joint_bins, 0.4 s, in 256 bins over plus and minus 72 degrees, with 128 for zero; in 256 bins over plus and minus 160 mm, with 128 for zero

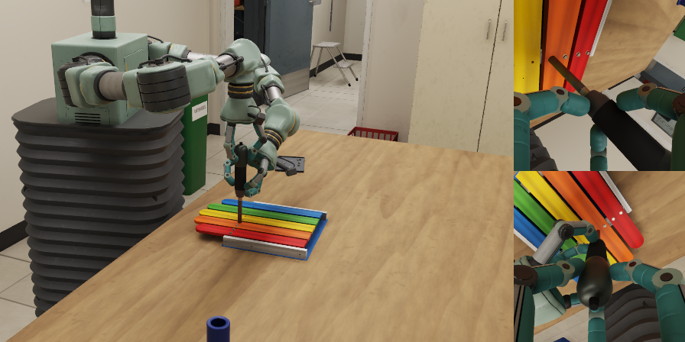R joints 101 46 -91 118 -118 114 26, 427 -205 965, 0 -1 -100, -99 -16 0, 28, tips 0 -25 144, 15 11 142, -21 8 143. L joints 87 3 -108 76 -45 50 -32, 429 -203 876, -38 -71 -59, 63 -66 40, 32, tips 0 27 132, 18 -9 128, -21 -13 132. Torso joints 306. Base. Camera 622 -1565 1421, -10 94 -34, 99 12 2

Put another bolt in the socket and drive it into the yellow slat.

129 128 128 128 128 128 128 24 128 128 128 129 126 128 129 129 128 123 127 127 125 127 126 126 164 128 153 140 151 114 141 106 116 140 128 128 128 128
